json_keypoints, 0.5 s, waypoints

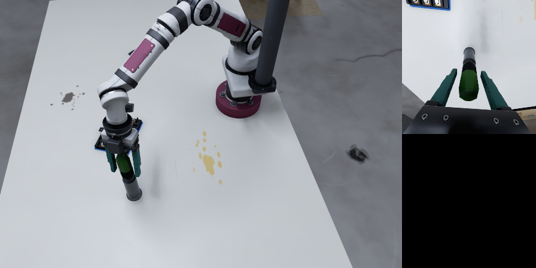R 403 339 905, 6 18 -98, -93 37 1, 58. Camera 275 837 1661, -10 -61 -78, -99 15 1
{"arm": {"points": [395.5, 317.6, 1023.0, 438.9, 324.5, 904.8, 366.6, 353.6, 905.6]}}

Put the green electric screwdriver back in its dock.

{"arm": {"points": [395.2, 317.4, 1074.4, 438.6, 324.3, 956.1, 366.4, 353.5, 957.0]}}
